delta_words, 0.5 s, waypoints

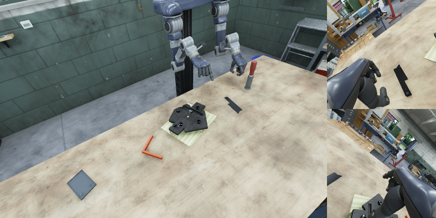R 194 553 840, 14 96 -23, 49 -27 -83, 71, tips 15 -12 123, 16 104 124, 7 44 74, -10 40 66, -21 39 60. L 421 629 946, -9 99 -10, -42 5 90, 17, tips 17 -24 106, 17 -68 107, 6 -44 73, -10 -40 65, -21 -39 59. Base. Camera 829, -8 68 73, 99 12 0

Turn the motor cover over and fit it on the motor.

R right 0 open 1t500500500i500502499m500500500r500500500l500500500 L left 28 down 198 near 17 tipaway 3 cw 3 tipleft 5 open 1t500500501i499498500m500500501r500500500l500500500 B500500500
